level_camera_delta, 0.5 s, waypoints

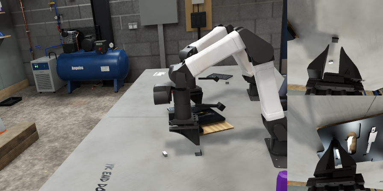R 222 495 1264, 1 100 0, 26 -1 -97, 16. L 143 481 880, 1 100 -2, -11 -2 -99, 35. Camera 540, -3 32 95, 100 10 0

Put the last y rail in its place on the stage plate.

R500504500500500500497 L499500501500500500500
